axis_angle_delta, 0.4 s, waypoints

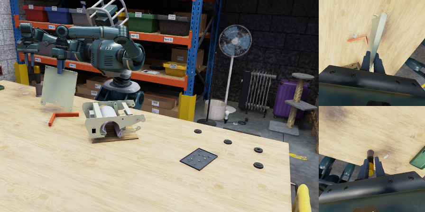R 464 -267 220, 0 0 -100, 58 -82 0, 18. L 532 51 235, 13 -2 -99, -97 -20 -12, 11. Base. Camera 1543 1115 579, -85 -40 -35, -44 89 6

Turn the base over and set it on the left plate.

right position: 0.0 0.0 0.0; rotation: -0.42 0.74 -0.52 0.3
left position: 1.0 2.2 1.5; rotation: -0.06 0.16 0.99 29.1; gripper: 0.0
base: -0.1 0.1 0.0
